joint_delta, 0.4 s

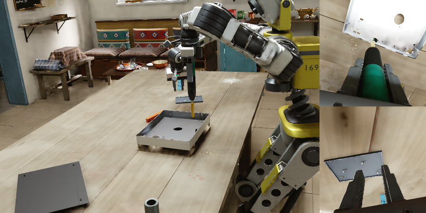R joints 100 53 -118 95 -105 84 -56, 469 -376 99, 3 -40 -92, 99 17 -4, 28. L joints 127 29 -106 111 -59 82 69, 360 76 283, 0 0 -100, -10 -100 0, 31. Torso joints 369. Base. Camera 238 1359 647, 18 -92 -34, -98 -16 -7

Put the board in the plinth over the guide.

R496529444411429456442500 L505500504495506507497469 T496 B500500500
